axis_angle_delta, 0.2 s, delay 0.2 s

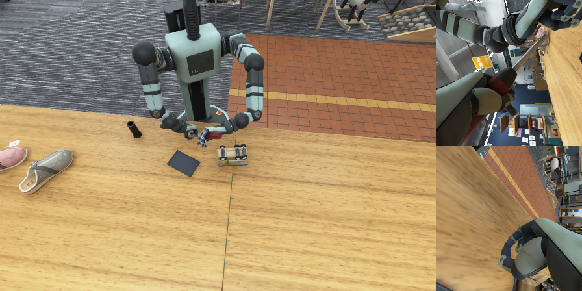R 436 -183 53, 39 2 -92, -48 85 -19, 0, tips 15 34 90, 16 45 91, 5 36 58, -8 35 51. L 568 -159 182, 49 -74 -46, 53 68 -51, 0, tips 15 -54 98, 18 -64 105, 4 -33 102, -10 -49 102. Base. Camera 1013 -270 983, -45 18 -87, 40 92 -1

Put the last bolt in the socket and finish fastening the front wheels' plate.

right position: -0.2 -1.2 3.3; rotation: -0.91 0.41 -0.01 0.7; thumb: 0.0 0.2 -0.1; index: 0.1 -0.2 -0.2; middle: 0.0 0.0 0.1; ring: 0.0 -0.1 0.0
left position: 0.0 0.0 0.1; rotation: 0.76 0.65 -0.02 0.2; thumb: 0.2 -2.2 -1.6; index: 0.0 0.7 -0.1; middle: 0.1 0.7 -0.4; ring: 0.0 -0.1 0.0
base: 0.0 0.0 0.0
